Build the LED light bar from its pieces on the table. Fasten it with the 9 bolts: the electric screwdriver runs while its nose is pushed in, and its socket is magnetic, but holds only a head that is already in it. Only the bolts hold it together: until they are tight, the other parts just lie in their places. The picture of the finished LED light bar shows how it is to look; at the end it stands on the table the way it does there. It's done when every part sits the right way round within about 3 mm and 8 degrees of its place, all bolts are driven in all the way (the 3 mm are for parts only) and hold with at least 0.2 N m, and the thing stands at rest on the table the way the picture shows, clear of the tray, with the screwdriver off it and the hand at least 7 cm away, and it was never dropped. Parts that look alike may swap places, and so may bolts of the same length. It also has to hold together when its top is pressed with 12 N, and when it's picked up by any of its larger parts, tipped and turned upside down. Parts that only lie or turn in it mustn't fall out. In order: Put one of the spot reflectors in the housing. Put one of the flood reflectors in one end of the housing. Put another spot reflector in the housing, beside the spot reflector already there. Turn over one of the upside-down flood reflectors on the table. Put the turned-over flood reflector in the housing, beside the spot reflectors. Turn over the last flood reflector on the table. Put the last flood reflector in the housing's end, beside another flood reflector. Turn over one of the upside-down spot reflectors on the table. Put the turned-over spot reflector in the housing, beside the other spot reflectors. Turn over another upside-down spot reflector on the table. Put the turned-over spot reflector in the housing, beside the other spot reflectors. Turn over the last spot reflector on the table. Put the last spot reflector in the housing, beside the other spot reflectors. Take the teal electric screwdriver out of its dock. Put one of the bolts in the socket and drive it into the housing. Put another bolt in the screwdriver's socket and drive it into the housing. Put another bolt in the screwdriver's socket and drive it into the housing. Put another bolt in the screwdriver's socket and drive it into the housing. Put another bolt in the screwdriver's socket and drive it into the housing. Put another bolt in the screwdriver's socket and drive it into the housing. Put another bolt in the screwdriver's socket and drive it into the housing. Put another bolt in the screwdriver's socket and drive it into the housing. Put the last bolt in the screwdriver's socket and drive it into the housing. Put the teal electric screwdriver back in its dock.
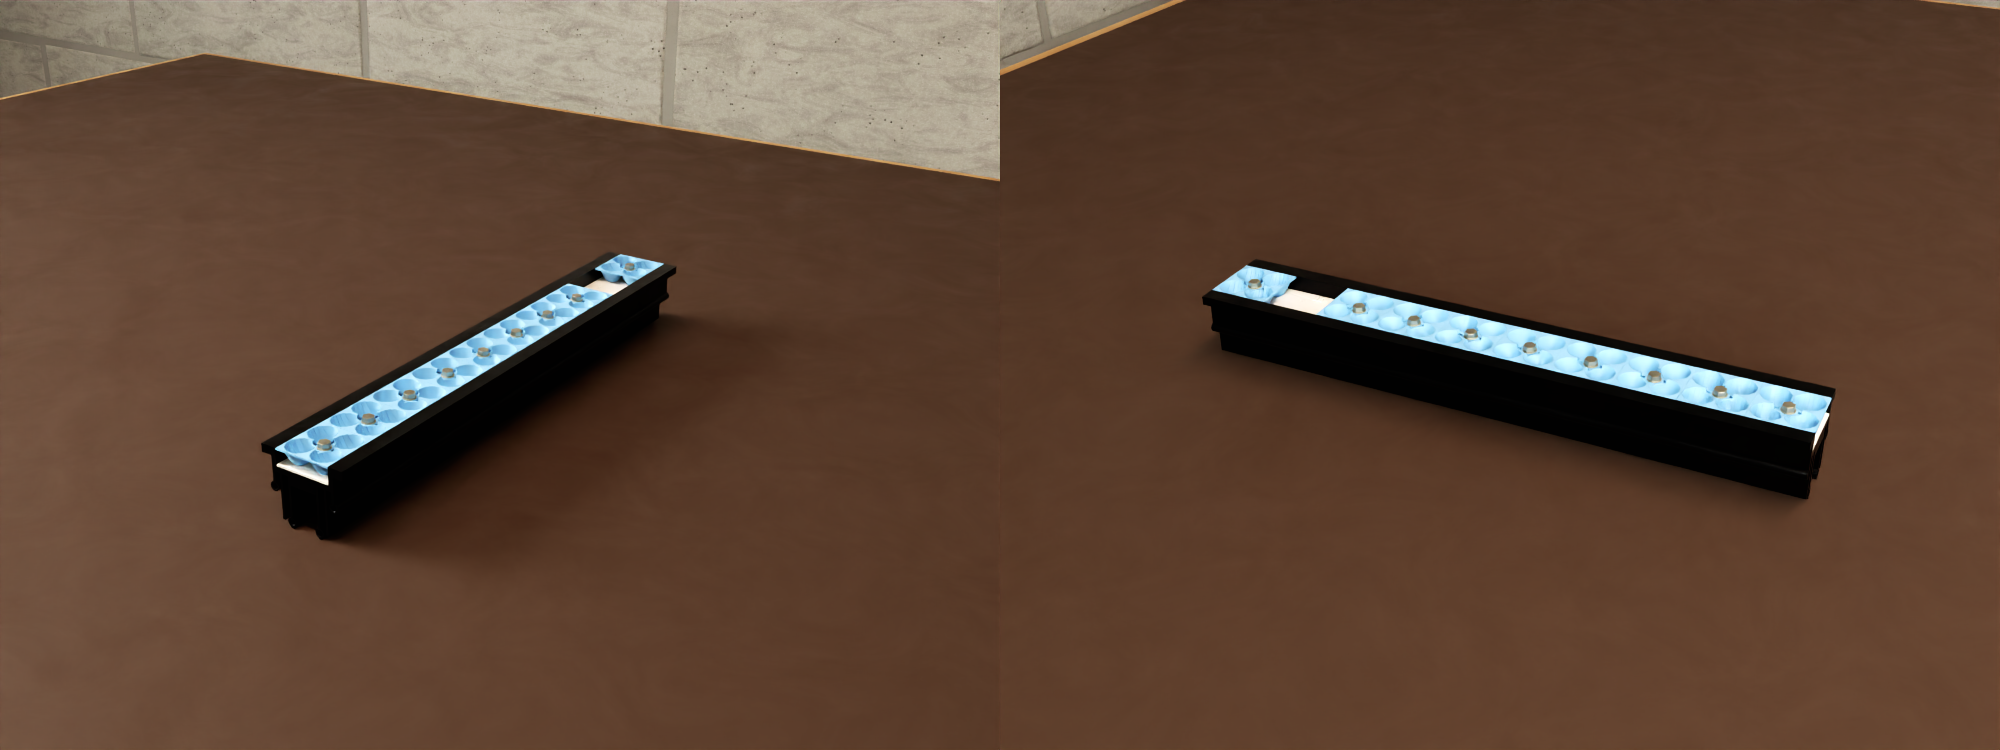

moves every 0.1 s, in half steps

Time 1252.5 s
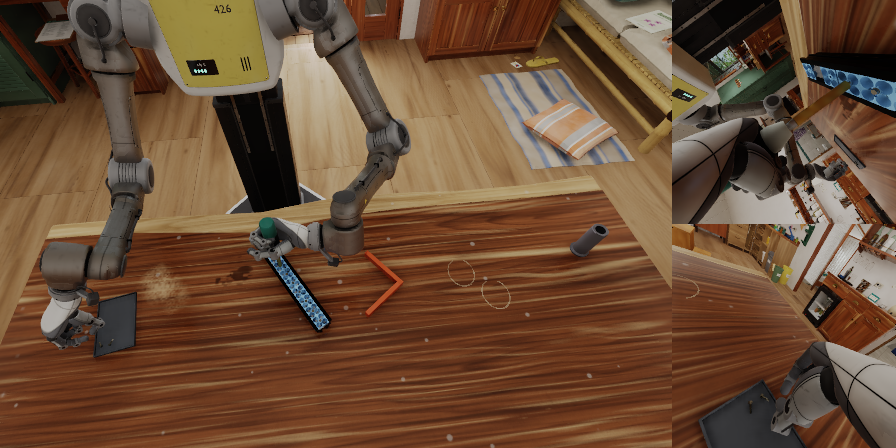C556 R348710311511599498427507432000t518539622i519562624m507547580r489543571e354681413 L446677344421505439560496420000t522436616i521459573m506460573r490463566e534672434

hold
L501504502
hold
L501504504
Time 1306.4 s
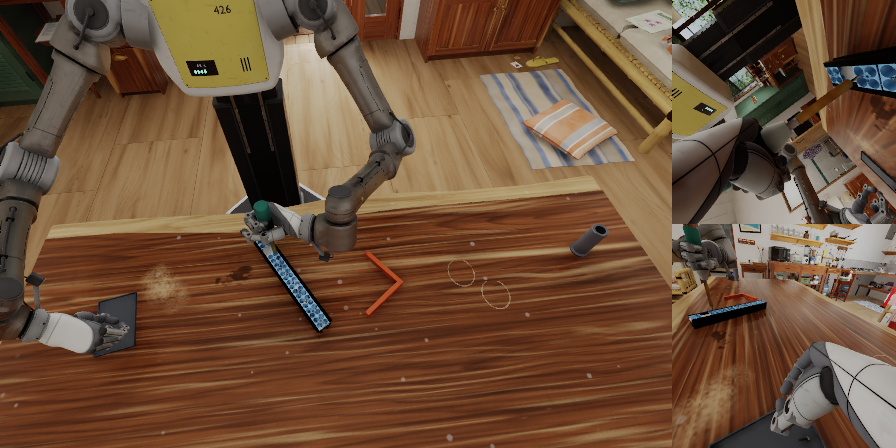C556 R366705315515590541589506454000t518539622i519562623m507547580r489543571e319646388 L441671355411503455545496411000t522436615i522459573m506460572r490463566e536669431

R480510477473474515500
R480510477473474513500
R478512478474474510500 Lr500492494
R480510477474474510500
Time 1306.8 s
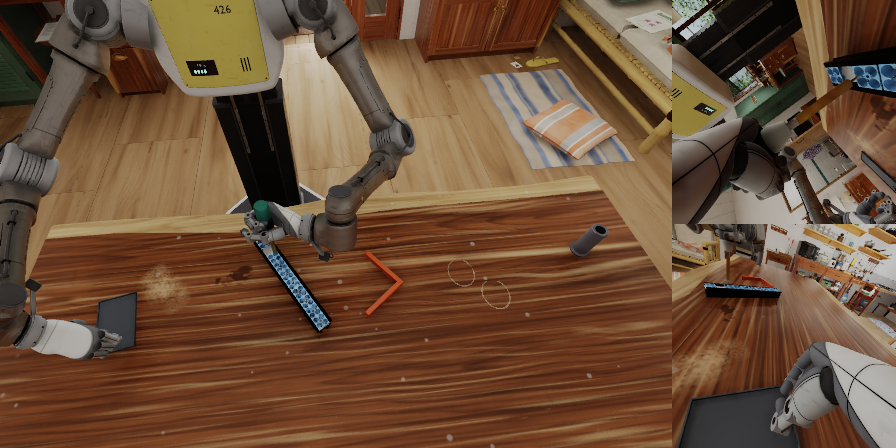C556 R361708309502596527595506469000t518539622i519562623m507547580r489543571e321644385 L441671355411503455545496411000t522436615i522459573m506460572r490463566e536669431

R481510479474474510500
R483508485477480507500
R487504492485486505500
R493502498492492502500
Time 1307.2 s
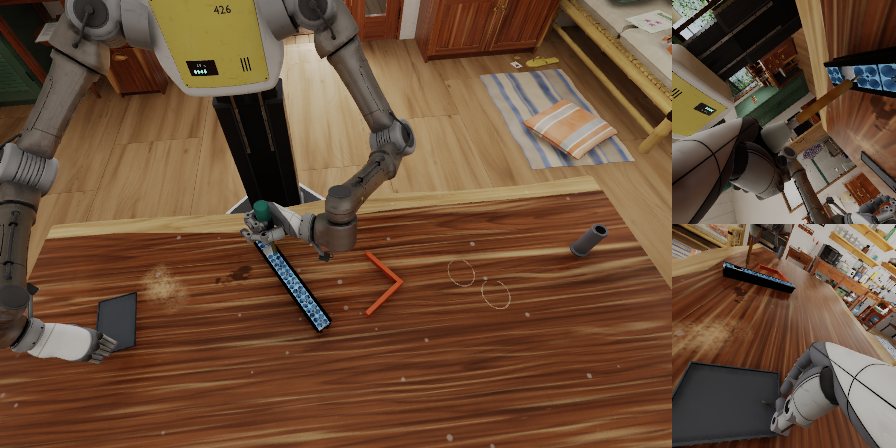C556 R357710304494599511598508483000t518539622i519562623m507547580r489543571e321644385 L441671355411503455545496411000t522436615i522459573m506460572r490463566e536669431

R498500501
Lr499492493
hold
R501496504
R501496504498500501500
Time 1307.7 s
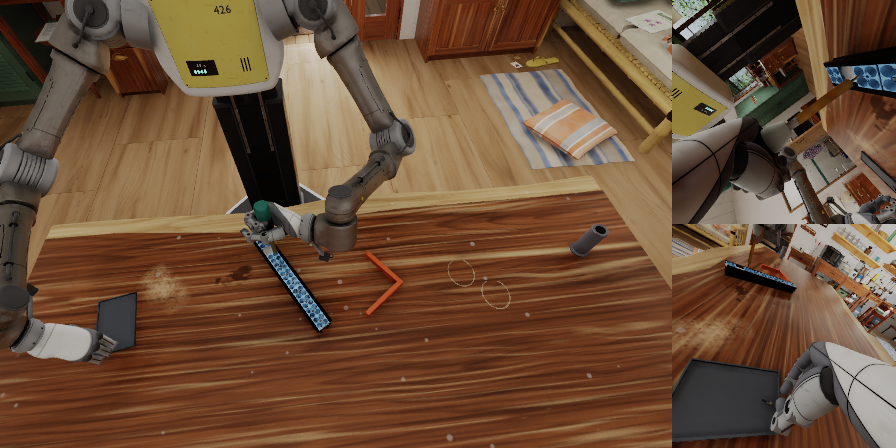C556 R357711304494599510598508484000t518539622i519562623m507547580r489543571e321643384 L441671355411503455545496411000t522436615i522459573m506460572r490463566e536669431

Li500494490
hold
hold
hold
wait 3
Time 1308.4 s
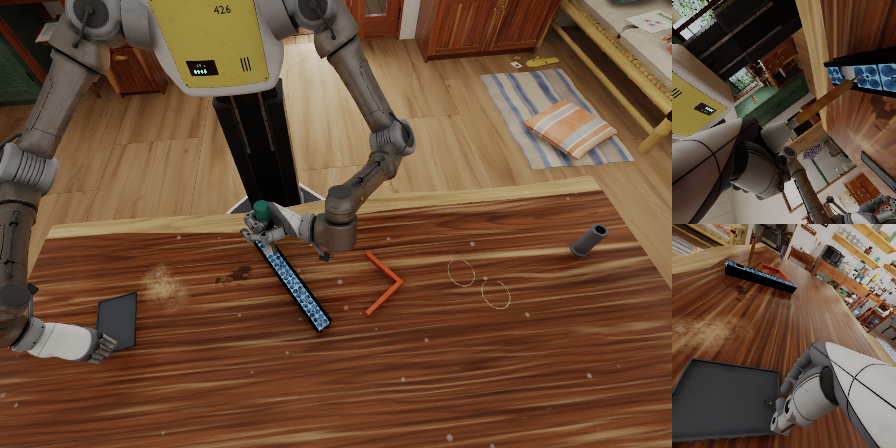C556 R357710304494599510598508484000t518539622i519562623m507547580r489543571e321644385 L441671355411503455545496411000t522436616i522459573m506460572r490463566e536669431

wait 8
Lr499493493
hold
hold
hold
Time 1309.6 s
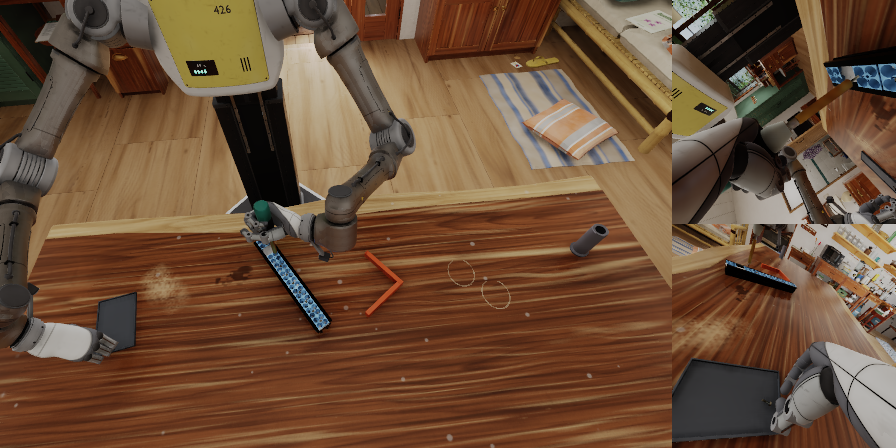C556 R357711304494599510598508484000t518539622i519562623m507547580r489543571e321644385 L441671355411503455545496411000t522436616i522459573m506460572r490463566e536669431

hold
hold
hold
hold
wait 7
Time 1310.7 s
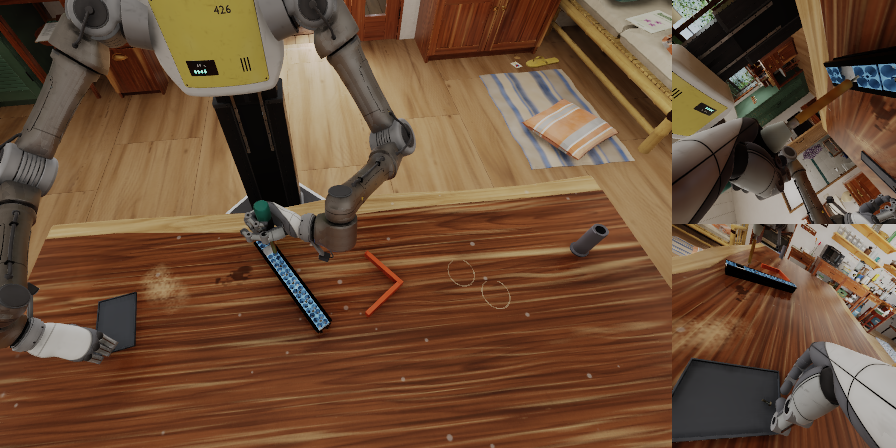C556 R357711304494599510598508484000t518539622i519562623m507547580r489543571e321644385 L441671355411503455545496411000t522436616i522459573m506460572r490463566e536669431

hold
Lm500490491
Lr499492494
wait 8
Lm500490492
hold
hold
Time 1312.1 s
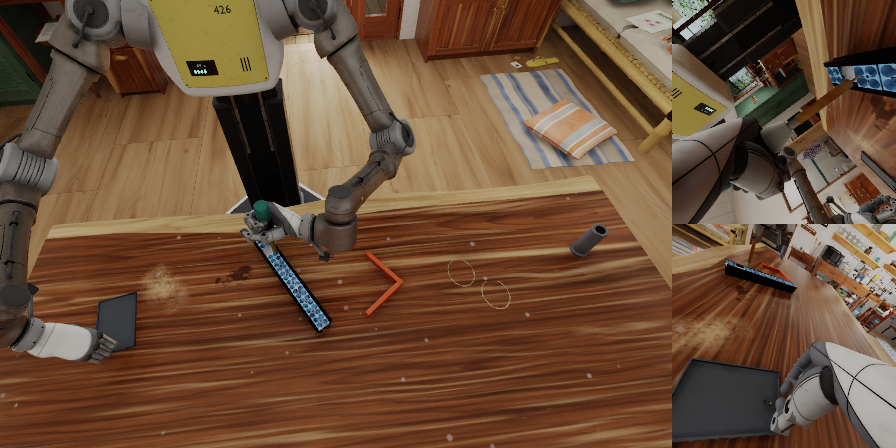C556 R357711304494599510598508484000t518539622i519562623m507547580r489543571e321644385 L441671355411503455545496411000t522436616i522459573m506460572r490463566e536669431

Lr500493493
hold
L499500498
L496506495
L494508495
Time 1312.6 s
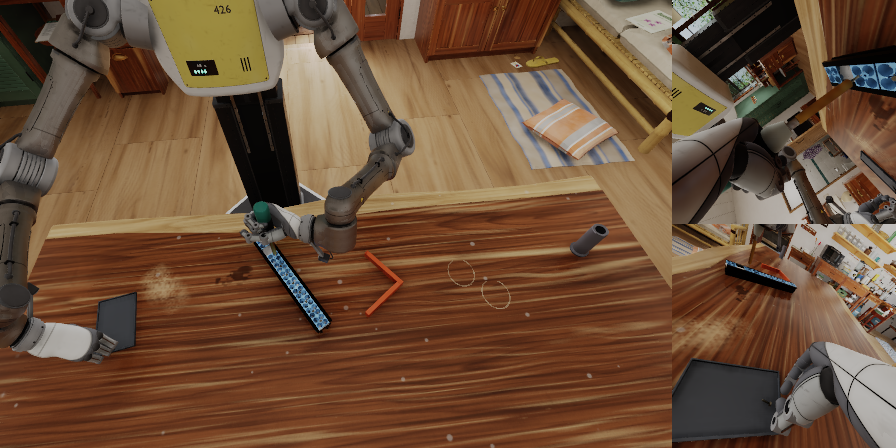C556 R357710304494599510598508484000t518539622i519562623m507547580r489543571e321644385 L441672354411503455545496411000t522436615i522459573m506460572r490463566e536669431

L497506499
L500502500
hold
hold
L501498504
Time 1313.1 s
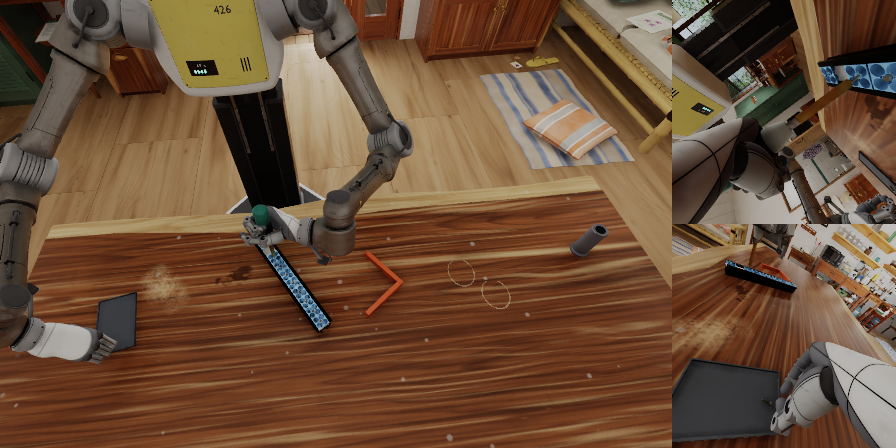C556 R357710304494599510598508484000t518539622i519562623m507547580r489543571e321644385 L440673353411503455545496411000t522436615i522459573m506460572r490463566e535670430

L499500504
hold
L499500503i501494489
L501500502
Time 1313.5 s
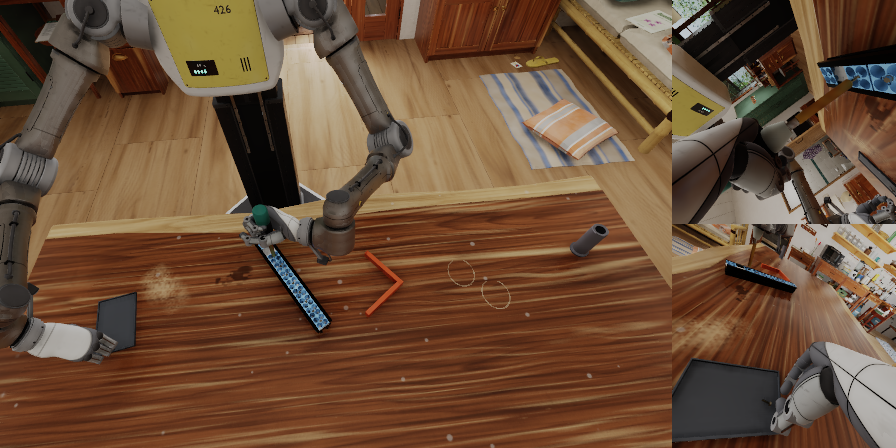C556 R357711304494599510598508484000t518539622i519562623m507547580r489543571e321644385 L440673354411503455545496411000t522436616i522459573m506460572r490463566e535670431

hold
L503498501
hold
hold
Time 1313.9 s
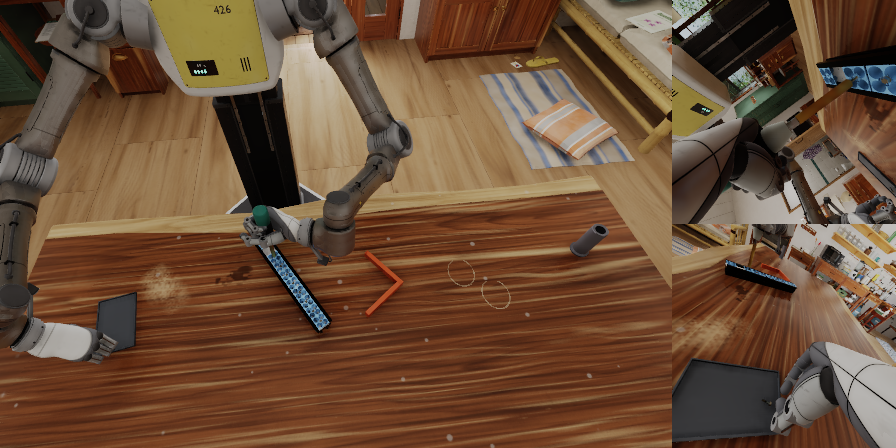C556 R357711304494599510598508484000t518539622i519562623m507547580r489543571e321644385 L440674353411503455545496411000t522436616i522459572m506460572r490463566e535670431

hold
Lr499492494
hold
hold
hold
hold
hold
Lm499490491
Li500494490
hold
Lr499493493
hold
hold
hold
Lm500490492
hold
hold
hold
hold
hold
hold
Lm501490492
hold
hold
hold
hold
Lm500490492
hold
hold
hold
Lm499490492
Lr500492493
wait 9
Lm500490491
hold
Lr499492494
hold
hold
hold
hold
hold
hold
hold
L501500502m501490492
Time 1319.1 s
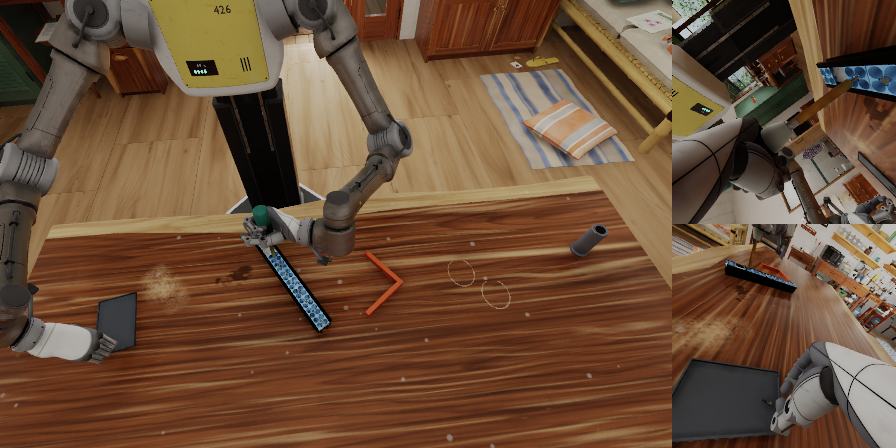C556 R357711304494599510598508484000t518539622i519562623m507547580r489543571e321644385 L440674353411503455545496411000t522436616i522459573m506460572r490463566e535670431

L502502499
L502504499
L502502499m500490492r499493493
L500502500
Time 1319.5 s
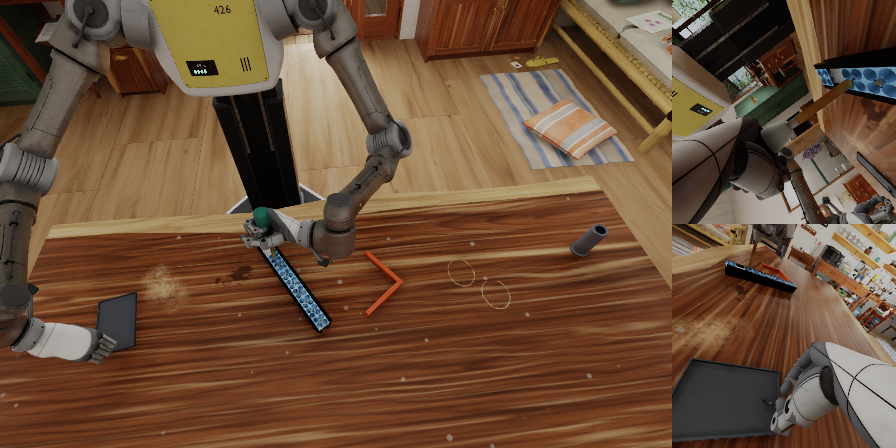C556 R357711304494599510598508484000t518539622i519562623m507547580r489543571e321644385 L441675353411503455545497411000t522436615i522459573m506460572r490463566e534670430

L500500500
L502500499
hold
L502498499
